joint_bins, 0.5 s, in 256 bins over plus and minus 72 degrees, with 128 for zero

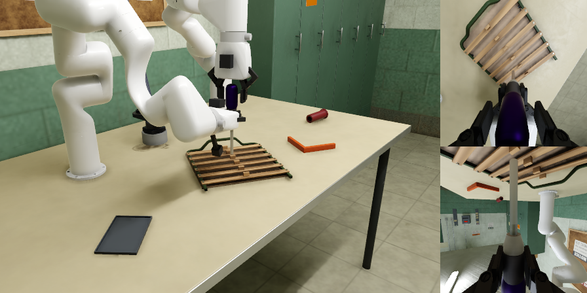R joints -10 20 20 124 72 83 38, 442 -39 202, -31 94 -17, -95 -31 0, 30. L joints 111 40 -91 100 43 81 122, 441 -29 263, 1 -5 -100, 95 31 -1, 62. Camera 1127 -812 512, -64 68 -37, 73 68 -2

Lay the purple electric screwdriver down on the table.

128 128 128 128 128 128 128 0 126 120 122 112 119 144 132 179
